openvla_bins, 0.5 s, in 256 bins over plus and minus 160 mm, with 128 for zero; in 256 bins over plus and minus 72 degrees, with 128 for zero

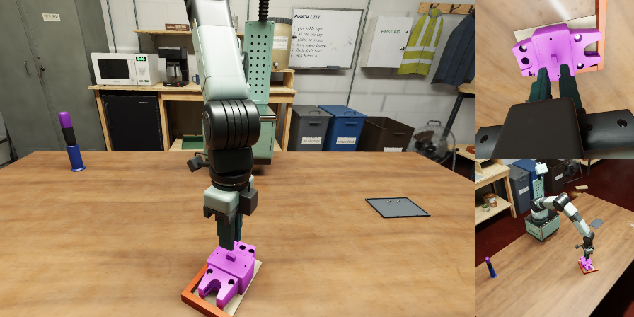R -15 152 447, -2 91 41, -47 35 -81, 16. Camera 1187, 3 -91 -41

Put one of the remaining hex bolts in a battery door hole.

128 125 127 128 128 128 70
